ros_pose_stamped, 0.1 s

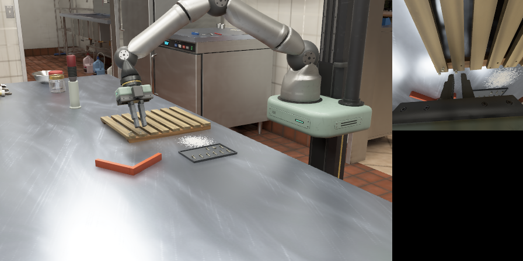R 664 -53 57, 0 47 -88, -100 -1 -1, 14. Base. Camera 1164 1214 455, -46 -83 -30, -87 49 0
pose: {position: {x: 0.6637, y: -0.0527, z: 0.0567}, orientation: {x: -0.692, y: 0.681, z: 0.169, w: 0.172}}
gripper: {position: 0.0140}
base: {forward: 0.0000, left: 0.0000, turn_left: 0.000}

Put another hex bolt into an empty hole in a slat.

pose: {position: {x: 0.6493, y: -0.0289, z: 0.0648}, orientation: {x: -0.701, y: 0.690, z: 0.126, w: 0.127}}
base: {forward: 0.0001, left: 0.0001, turn_left: 0.000}
